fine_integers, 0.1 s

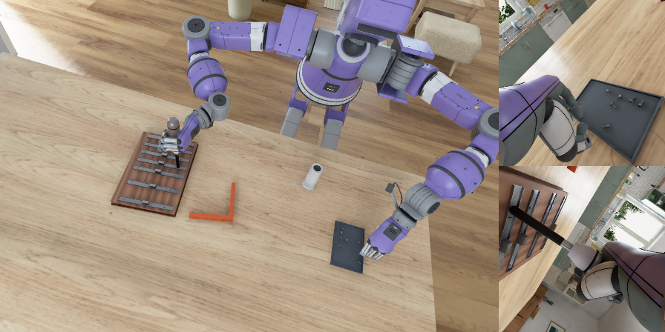R 543 -488 156, 35 -93 -10, 93 36 -7, 0, tips 36 64 102, 20 37 69, 5 36 69, -9 32 63. L 609 204 24, 5 -3 -100, -87 49 -5, 1, tips 18 -35 106, 18 -59 108, 6 -44 74, -10 -40 66. Base. Camera 1077 -156 902, -59 -5 -81, -26 96 13
54336,-48788,15591,9450,14838,-9541,0,3559,6368,10238,1980,3682,6941,524,3589,6889,-909,3240,6334,60915,20358,2396,-15706,26899,-735,114,1753,-3504,10622,1848,-5872,10802,599,-4365,7391,-1027,-4020,6560,0,0,0

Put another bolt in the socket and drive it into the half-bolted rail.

54333,-48688,16404,9450,14844,-9539,0,3477,6552,10131,2133,4550,5650,460,4292,5790,-970,4231,5523,60889,20384,2435,-15704,26901,-744,129,1762,-3494,10664,1845,-5846,10823,579,-4374,7367,-1030,-4054,6538,-3,-2,0
